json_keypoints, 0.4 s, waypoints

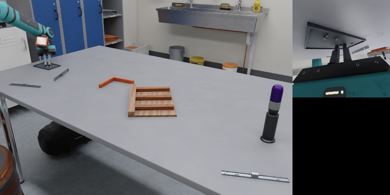R 616 353 19, -21 -69 -69, 95 -30 0, 12. Base. Camera 251 -1391 526, 49 77 -41, 85 -53 -1
{"arm": {"points": [641.9, 435.6, 101.8, 601.0, 357.8, 18.5, 631.5, 348.2, 18.6]}, "base": [0.0, 0.0, 0.000]}

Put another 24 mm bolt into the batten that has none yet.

{"arm": {"points": [642.5, 435.6, 103.2, 606.7, 356.2, 20.1, 625.7, 350.1, 20.2]}, "base": [-0.1, 0.0, 0.000]}
